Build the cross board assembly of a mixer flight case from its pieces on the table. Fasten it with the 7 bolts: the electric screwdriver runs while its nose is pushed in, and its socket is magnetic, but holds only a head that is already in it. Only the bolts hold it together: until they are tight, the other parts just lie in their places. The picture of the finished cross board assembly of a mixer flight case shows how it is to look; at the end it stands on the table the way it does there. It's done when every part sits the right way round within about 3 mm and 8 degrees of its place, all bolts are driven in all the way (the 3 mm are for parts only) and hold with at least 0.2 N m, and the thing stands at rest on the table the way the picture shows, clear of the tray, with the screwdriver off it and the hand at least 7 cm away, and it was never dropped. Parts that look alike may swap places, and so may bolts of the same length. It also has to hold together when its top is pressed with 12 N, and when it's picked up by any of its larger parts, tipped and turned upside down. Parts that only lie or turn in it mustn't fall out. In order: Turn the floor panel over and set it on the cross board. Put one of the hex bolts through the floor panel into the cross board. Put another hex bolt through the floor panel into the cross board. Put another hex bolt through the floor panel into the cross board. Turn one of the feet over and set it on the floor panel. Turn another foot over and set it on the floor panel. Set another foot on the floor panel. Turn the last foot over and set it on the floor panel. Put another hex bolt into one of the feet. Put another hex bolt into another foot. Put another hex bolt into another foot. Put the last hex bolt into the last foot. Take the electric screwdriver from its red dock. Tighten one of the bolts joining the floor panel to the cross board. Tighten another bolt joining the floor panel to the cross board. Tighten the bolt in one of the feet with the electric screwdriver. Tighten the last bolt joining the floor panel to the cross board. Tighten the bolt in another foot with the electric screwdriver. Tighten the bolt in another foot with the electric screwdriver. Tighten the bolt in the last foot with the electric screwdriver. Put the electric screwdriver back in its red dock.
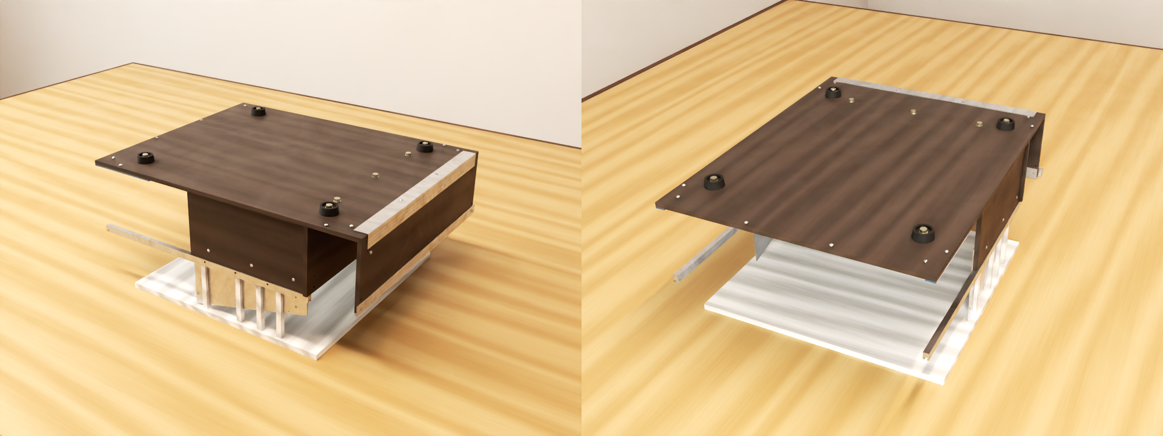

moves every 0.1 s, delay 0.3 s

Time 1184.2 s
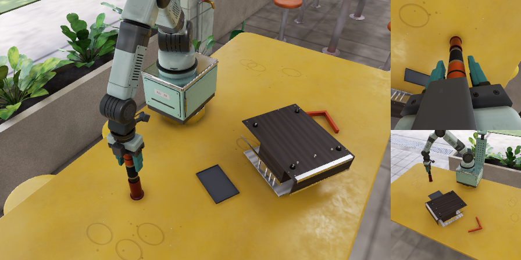C543 R449689408500600500409500542052e472567453

R500500500500500500460
R500500500500500500460
R500500500500500500460
hold
hold
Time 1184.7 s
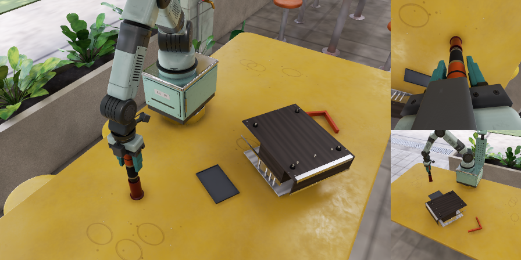C543 R449689408500600500409500542040e472567453

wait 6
R500500500
hold
hold
hold
hold
hold
